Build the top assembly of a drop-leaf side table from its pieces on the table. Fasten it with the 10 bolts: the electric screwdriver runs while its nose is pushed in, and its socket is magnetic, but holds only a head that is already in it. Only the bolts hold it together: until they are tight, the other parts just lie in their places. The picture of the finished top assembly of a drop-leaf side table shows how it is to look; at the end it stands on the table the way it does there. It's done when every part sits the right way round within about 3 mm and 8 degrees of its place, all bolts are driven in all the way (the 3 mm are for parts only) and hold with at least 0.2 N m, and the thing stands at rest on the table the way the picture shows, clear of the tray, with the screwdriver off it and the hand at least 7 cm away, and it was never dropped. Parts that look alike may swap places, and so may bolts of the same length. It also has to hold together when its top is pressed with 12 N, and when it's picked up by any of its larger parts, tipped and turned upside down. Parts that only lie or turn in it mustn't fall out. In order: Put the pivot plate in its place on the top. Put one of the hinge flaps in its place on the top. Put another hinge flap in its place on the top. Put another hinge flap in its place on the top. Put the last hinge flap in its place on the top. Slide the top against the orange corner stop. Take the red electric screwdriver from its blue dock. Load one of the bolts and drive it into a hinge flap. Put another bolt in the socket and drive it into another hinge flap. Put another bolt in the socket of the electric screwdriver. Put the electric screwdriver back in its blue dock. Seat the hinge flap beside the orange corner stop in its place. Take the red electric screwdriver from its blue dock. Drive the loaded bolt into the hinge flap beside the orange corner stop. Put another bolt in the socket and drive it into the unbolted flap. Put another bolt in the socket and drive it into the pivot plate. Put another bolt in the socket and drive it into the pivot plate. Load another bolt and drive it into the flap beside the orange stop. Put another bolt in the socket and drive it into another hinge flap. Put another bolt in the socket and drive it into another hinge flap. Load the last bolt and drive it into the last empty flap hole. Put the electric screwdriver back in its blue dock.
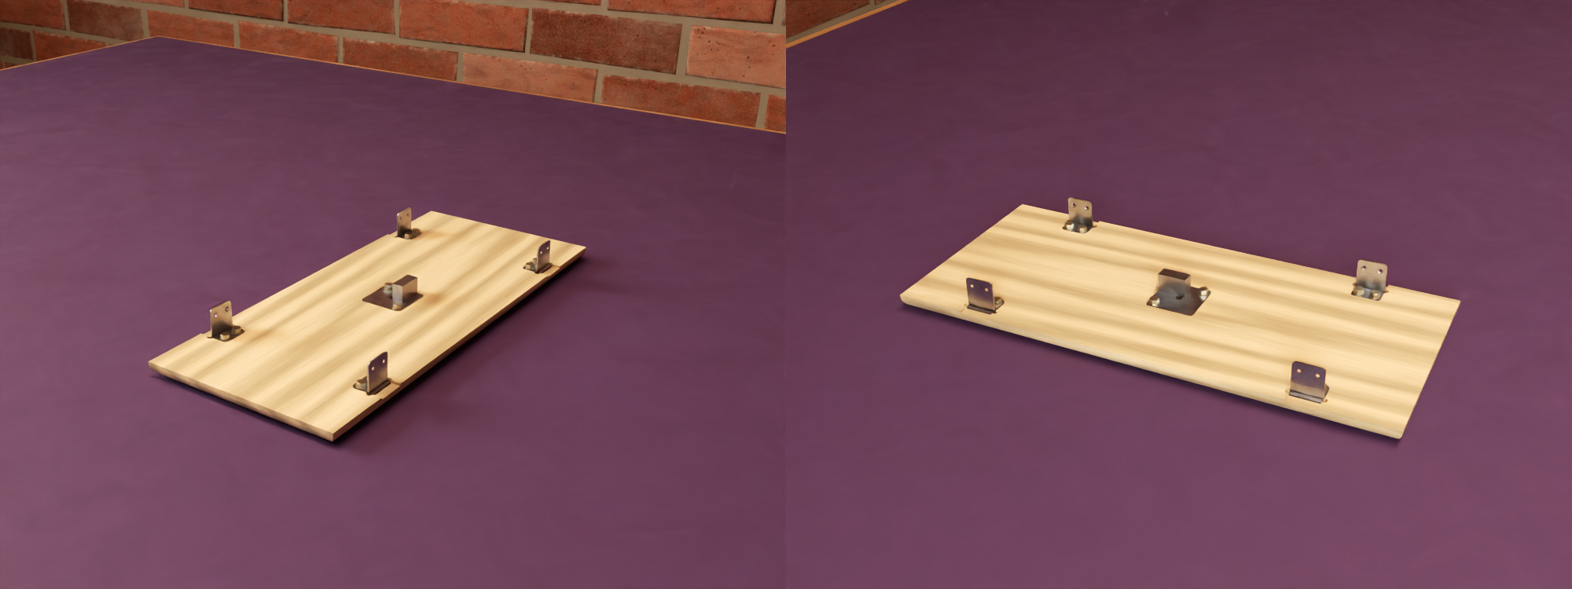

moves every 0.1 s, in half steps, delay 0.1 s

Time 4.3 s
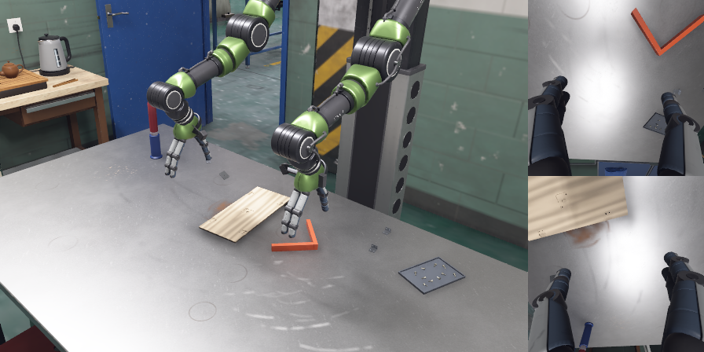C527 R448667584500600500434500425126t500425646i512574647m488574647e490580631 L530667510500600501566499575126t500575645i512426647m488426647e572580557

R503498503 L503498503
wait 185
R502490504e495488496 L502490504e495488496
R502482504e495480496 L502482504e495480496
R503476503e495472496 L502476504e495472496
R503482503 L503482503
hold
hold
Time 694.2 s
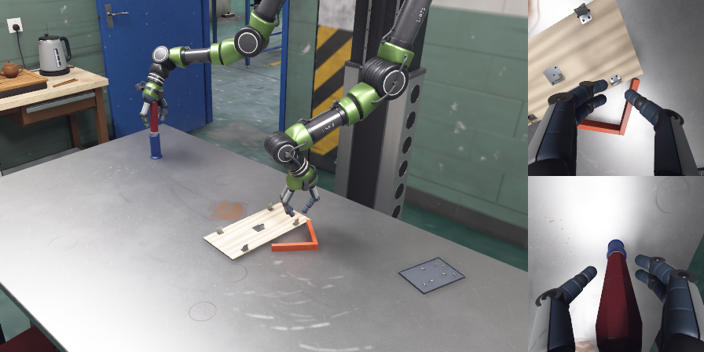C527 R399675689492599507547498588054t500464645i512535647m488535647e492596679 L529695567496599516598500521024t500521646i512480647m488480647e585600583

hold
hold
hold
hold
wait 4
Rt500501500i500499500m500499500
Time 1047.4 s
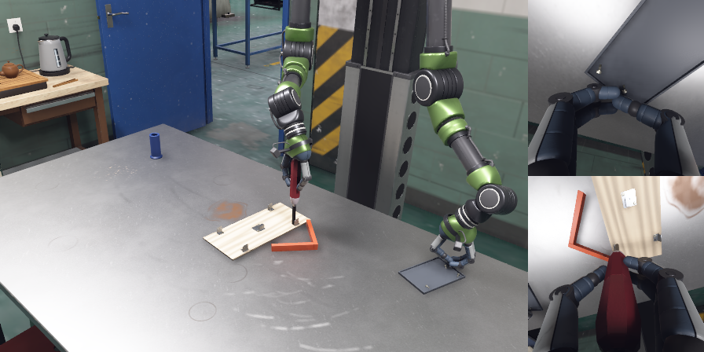C527 R527674568500600500445500583019t500482644i512518646m488517645e531605667 L631709522503600504409501541000t500504629i512496630m488496630e620603578

hold
hold
hold
hold
hold
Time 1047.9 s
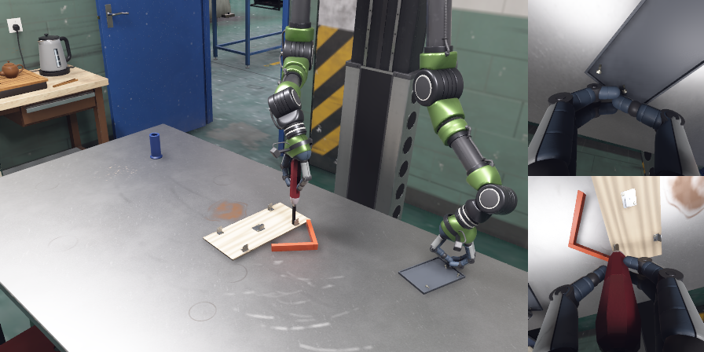C527 R527674568500600500445500583019t500482644i512518646m488517645e531605667 L631709522503600504409501541000t500504629i512496630m488496630e620603578

hold
hold
hold
hold
hold
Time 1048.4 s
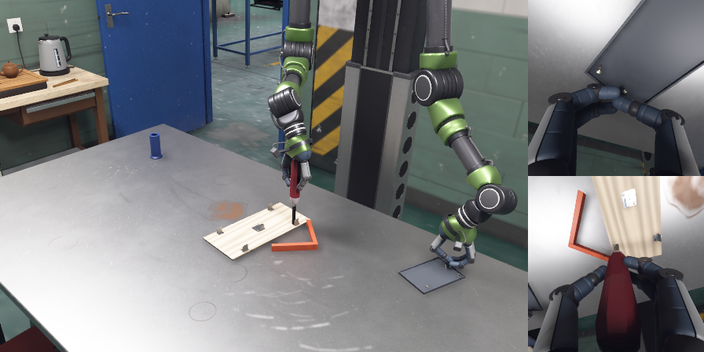C527 R527674568500600500445500583019t500482644i512518646m488517645e531605667 L631709522503600504409501541000t500504629i512496630m488496630e620603578

hold
hold
hold
hold
hold
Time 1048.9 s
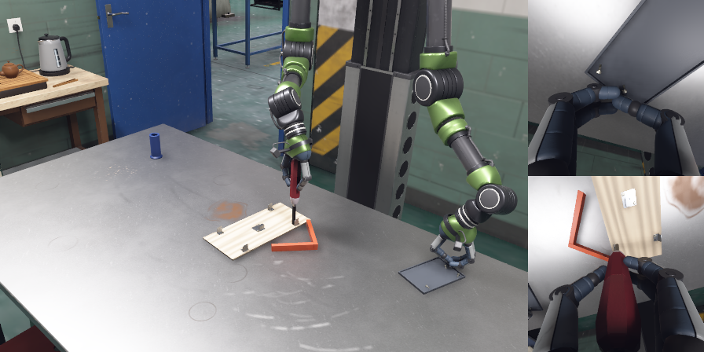C527 R527674568500600500445500583019t500482644i512518646m488517645e531605667 L631709522503600504409501541000t500504629i512496630m488496630e620603578

hold
hold
hold
hold
Ri500483493
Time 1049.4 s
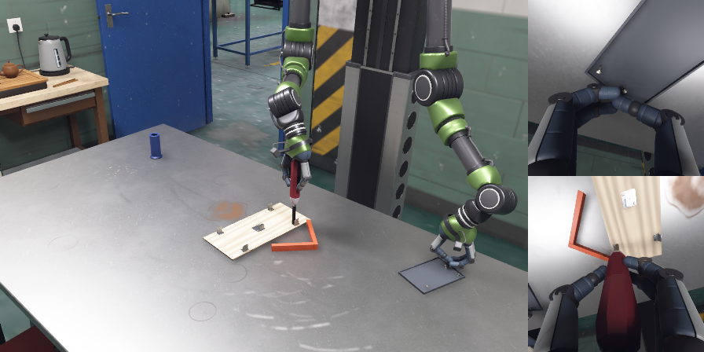C527 R527674568500600500445500583019t500482644i512518646m488517645e531605667 L631709522503600504409501541000t500504629i512496630m488496630e620603578

hold
hold
hold
hold
hold
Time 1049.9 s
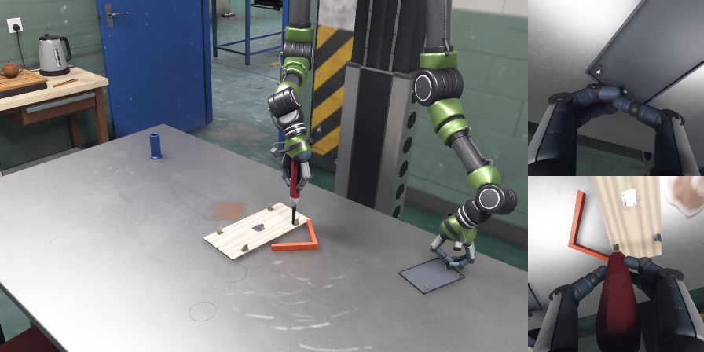C527 R527674568500600500445500583019t500482644i512519646m488517645e531605667 L631709522503600504409501541000t500504629i512496630m488496630e620603578

hold
hold
hold
hold
hold
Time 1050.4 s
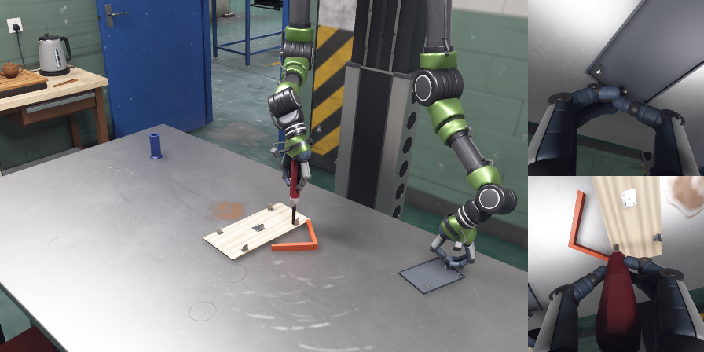C527 R527674568500600500445500583019t500482644i512519646m488517645e531605667 L631709522503600504409501541000t500504629i512496630m488496630e620603578

hold
hold
hold
hold
hold
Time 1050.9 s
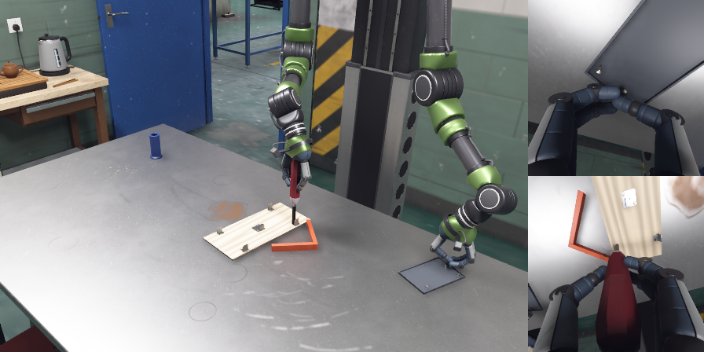C527 R527674568500600500445500583019t500482644i512519646m488517645e531605667 L631709522503600504409501541000t500504629i512496630m488496630e620603578

hold
Ri500483494
hold
hold
hold
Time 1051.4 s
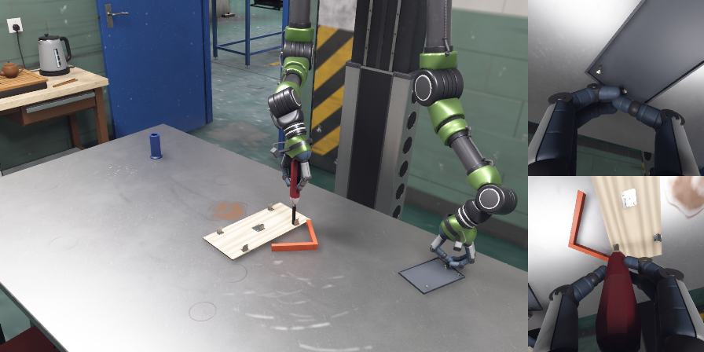C527 R527674568500600500445500583019t500482644i512519646m488517645e531605667 L631709522503600504409501541000t500504629i512496630m488496630e620603578

hold
hold
hold
hold
hold
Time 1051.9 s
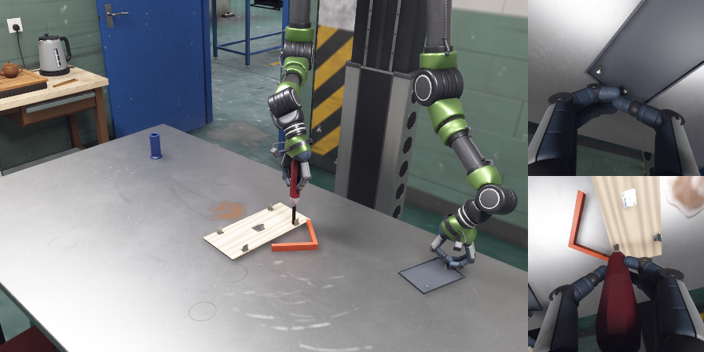C527 R527674568500600500445500583019t500482644i512519646m488517645e531605667 L631709522503600504409501541000t500504629i512496630m488496630e620603578

hold
hold
hold
hold
hold
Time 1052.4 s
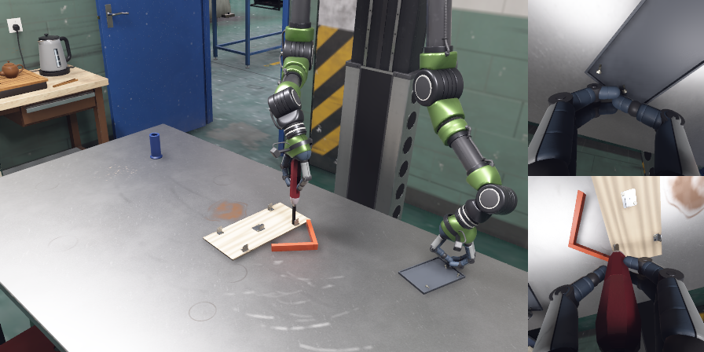C527 R527674568500600500445500583019t500482644i512519646m488517645e531605667 L631709522503600504409501541000t500504629i512496630m488496630e620603578

hold
hold
hold
hold
hold
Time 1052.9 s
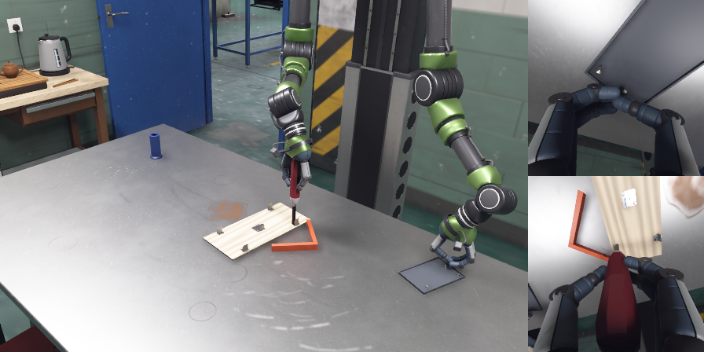C527 R527674568500600500445500583019t500482644i512519646m488517645e531605667 L631709522503600504409501541000t500504629i512496630m488496630e620603578

hold
hold
hold
hold
hold
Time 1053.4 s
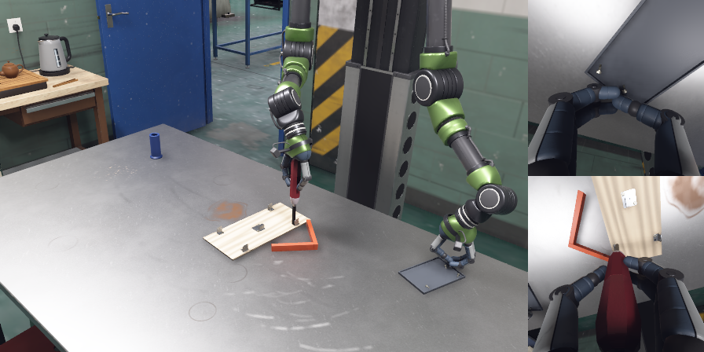C527 R527674568500600500445500583019t500482644i512519646m488517645e531605667 L631709522503600504409501541000t500504629i512496630m488496630e620603578

hold
hold
hold
hold
hold
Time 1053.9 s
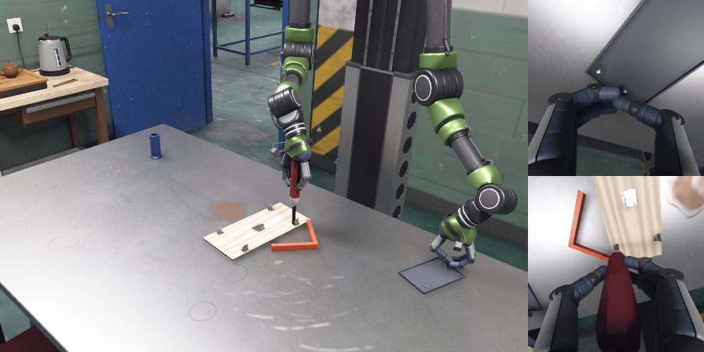C527 R527674568500600500445500583019t500482644i512519646m488517645e531605667 L631709522503600504409501541000t500504629i512496630m488496630e620603578

hold
hold
hold
hold
hold
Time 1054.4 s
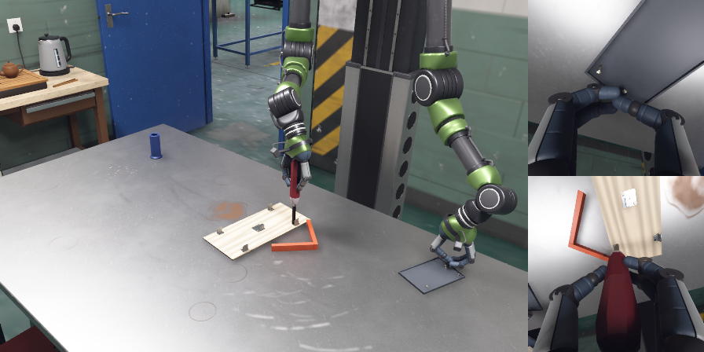C527 R527674568500600500445500583019t500482644i512519646m488517645e531605667 L631709522503600504409501541000t500504629i512496630m488496630e620603578

hold
hold
hold
hold
hold
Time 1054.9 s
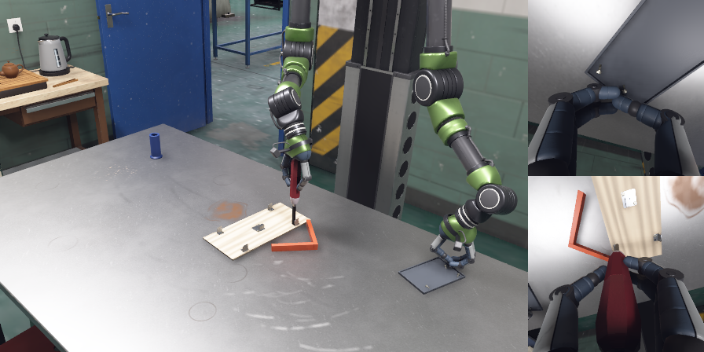C527 R527674568500600500445500583019t500482644i512519646m488517645e531605667 L631709522503600504409501541000t500504629i512496630m488496630e620603578

hold
hold
hold
hold
hold
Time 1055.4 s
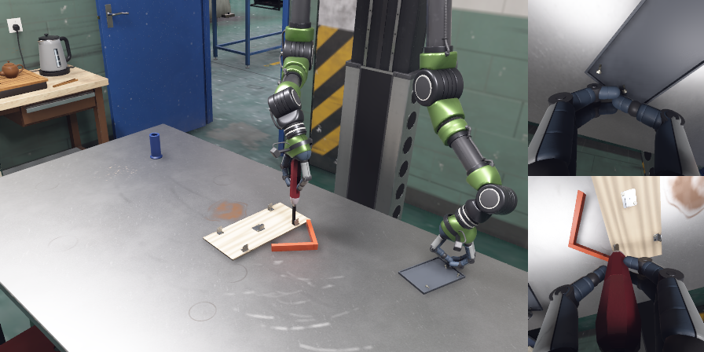C527 R527674568500600500445500583019t500482644i512519646m488517645e531605667 L631709522503600504409501541000t500504629i512496630m488496630e620603578

hold
hold
hold
hold
hold
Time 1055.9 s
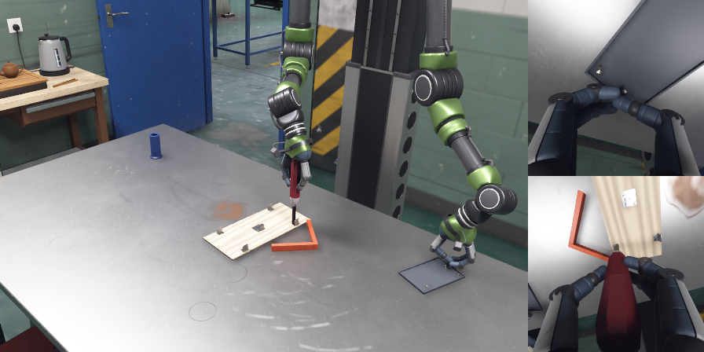C527 R527674568500600500445500583019t500482644i512519646m488517645e531605667 L631709522503600504409501541000t500504629i512496630m488496630e620603578

hold
hold
hold
hold
hold
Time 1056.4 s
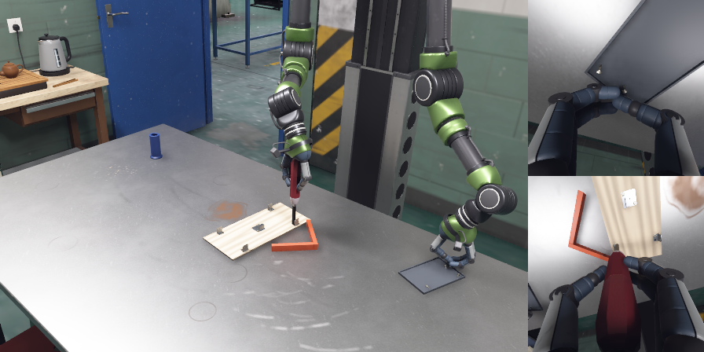C527 R527674568500600500445500583019t500482644i512519646m488517645e531605667 L631709522503600504409501541000t500504629i512496630m488496630e620603578

hold
hold
R499508504 L497496503500496500500
R499504504 L498490506500486500500
R498500506498500499500 L498484509500474500500
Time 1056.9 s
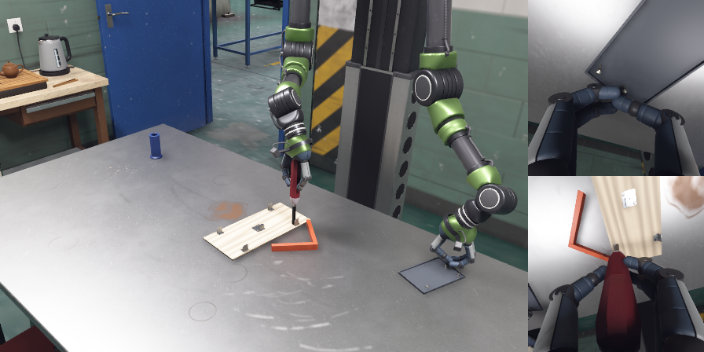C527 R527674568500600500445500583019t500482644i512519646m488517645e531605667 L630709522503600504408501540000t500504629i512496630m488496630e620603578

R492498509497500495500 L497484510500462500500
R487496512493500489500 L497488513500456500500
R479498519490500484500 L495498515500456500500
R469502524485500477500 L495504512500464500500
R463506529484500473500 L498512509500476500500
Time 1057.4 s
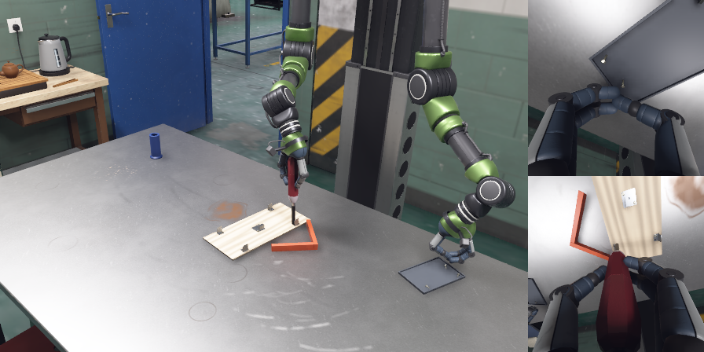C527 R525673570506600497445506583019t500482644i512519646m488518645e531605669 L630707524502600505401501515000t500504629i512496630m488496630e618604584

R458508530479500469500 L499512504
R456510530478500468500
R454512532477500465500
R456514530477500465500
R458512530479500469500
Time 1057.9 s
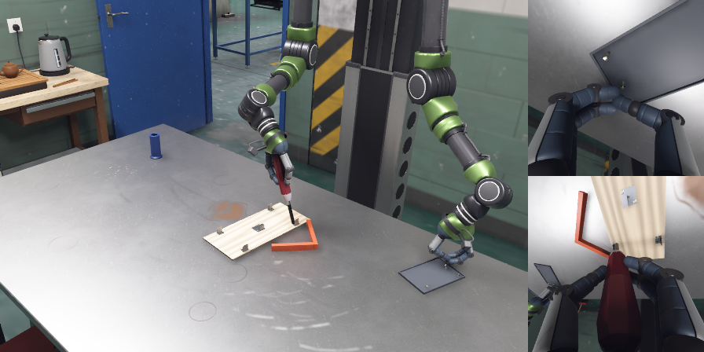C527 R517674575528595483449529581019t500482644i512519646m488518645e533605672 L630709524502600505400501507000t500504629i512496630m488496630e618604585

R464502524481500473500
R470488519486500480500
R480472514
R488462511495500493500 L500500503
R495456506
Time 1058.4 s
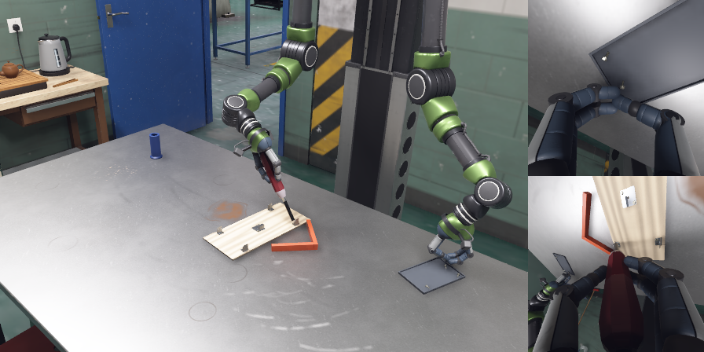C527 R511673579542587474455545577019t500482644i512519646m488518646e532605670 L630709524502600505400501507000t500504629i512496630m488496630e618604585

R497458503
R499470502
hold
hold
hold
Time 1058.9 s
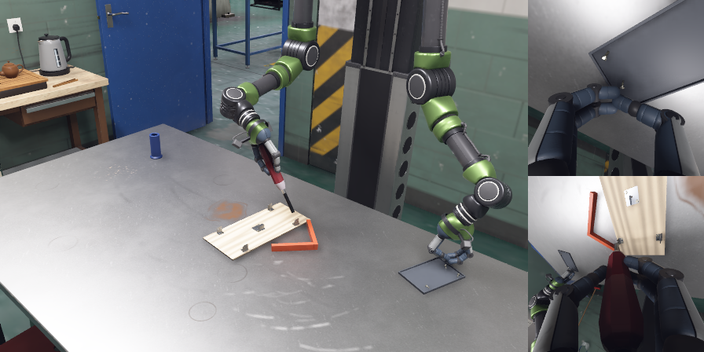C527 R511667579543586473455546577019t500482644i512519646m488518646e533605671 L629709524502600505400501507000t500504629i512496630m488496630e618604585

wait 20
Rm500484494
hold
hold
hold
hold
hold
hold
hold
hold
hold
hold
hold
hold
hold
hold
hold
L502504501
L502508501
L503512500
L501510498
L494508498
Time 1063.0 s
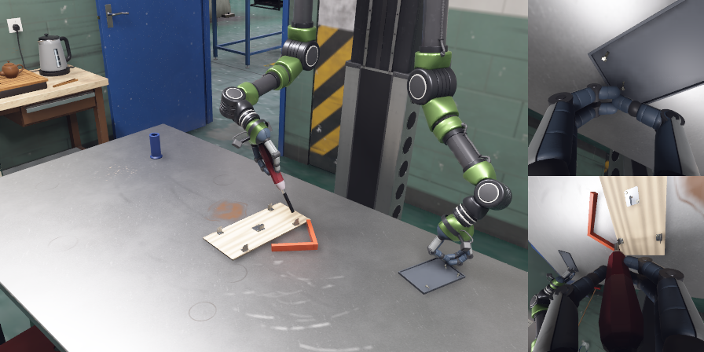C527 R510667579543586473455546577019t500482644i512519646m488518646e533605671 L630710524502600505400501507000t500504629i512496630m488496630e618604584

Ri500482493 L488506495
L485504495t500498499i500503499
L488502495
L493494499i500502499m500502500
L497488500t500498499i500501499
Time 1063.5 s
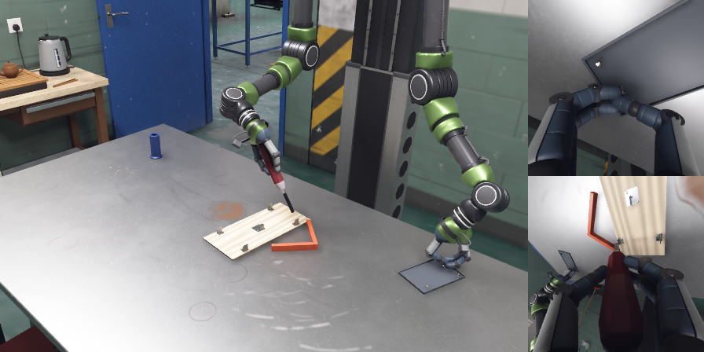C527 R510667579543586473455546577019t500482644i512519646m488518646e533605671 L628711523502600505400501507000t500504629i512497630m488496629e618604583

L499482502t500502500i500498500m500499500
L500480503t500507500i500492500m500494500
L500478503t500511501i500490501m500491501
L502478501i500491501m500491501
L502482501
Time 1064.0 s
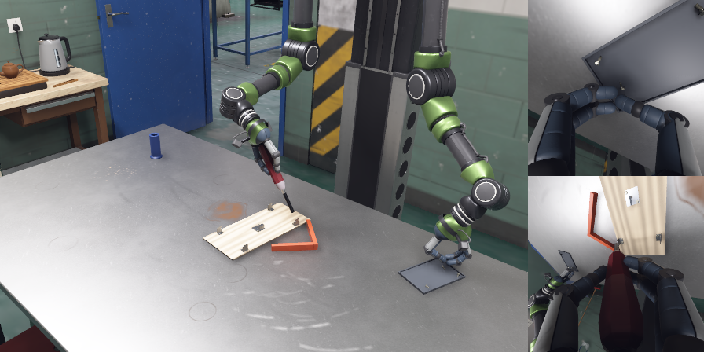C527 R511667579543586473455546577019t500482644i512519646m488518646e533605671 L627709523502600505400501507001t500510629i512491630m488491630e617604585

hold
L500496503m500499500
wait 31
Rm500483493
hold
hold
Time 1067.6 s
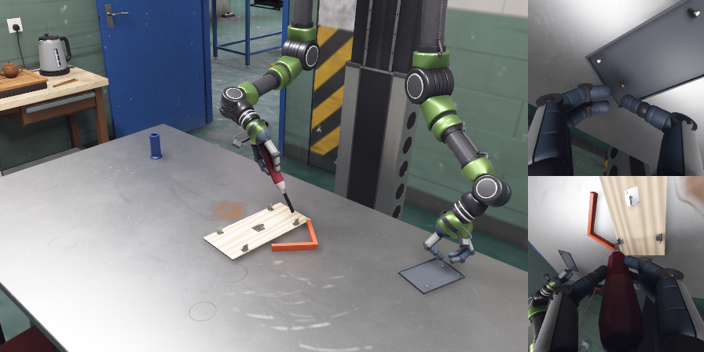C527 R511667579543586473455546577019t500482644i512519646m488518646e533605671 L627707523502600505400501507012t500515630i512486631m488486631e617604586

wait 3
L500498500499508502500
L500498500499524502500
L500498497499546502500
L500498497502568501500
L500498497502584501500
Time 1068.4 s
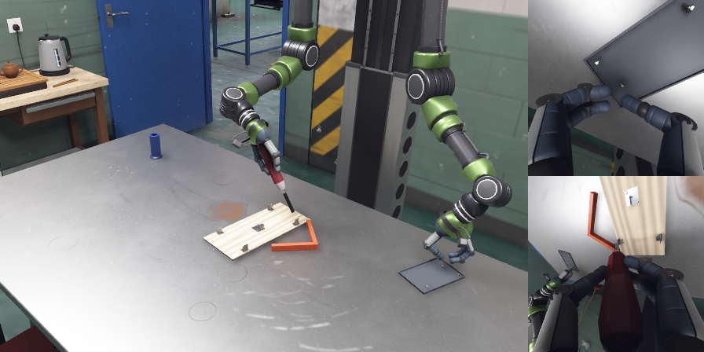C527 R510667579543586473455546577019t500482644i512519646m488518646e533605671 L627707523502600504402501518012t500515630i512486631m488486631e617604585

L500498494502594501500
L498498496502598501500
L498496496503600503500
L500494494503600503500
L500494494503600503500
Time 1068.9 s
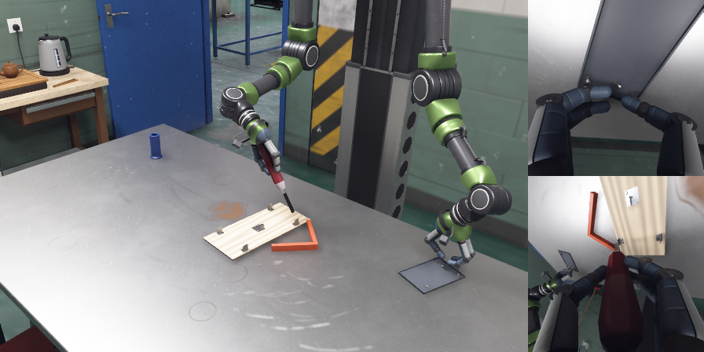C527 R511667579543586473455546577019t500482644i512519646m488518646e533605671 L627707521503600503431500572012t500515630i512486631m488486631e619603576

L500496494502600501500
L498498496502598501500
L500500497502590501500
L500504497502576501500
L500510497502558501500
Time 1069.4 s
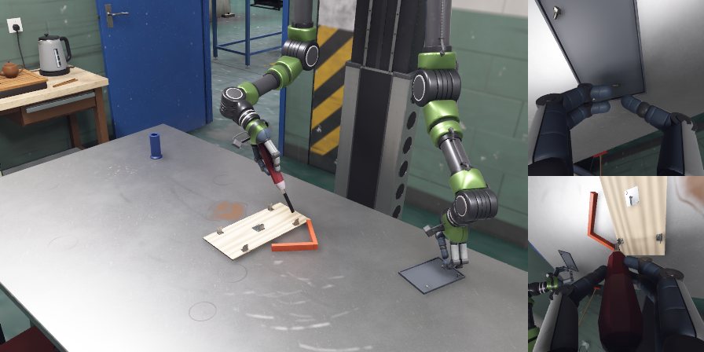C527 R511667579543586473455546577019t500482644i512519646m488518646e533605671 L627706520504600502492498600012t500515630i512486631m488486631e617602572

L501514498500538500500
L501516498500522500500
Rt500518493
hold
L500500503
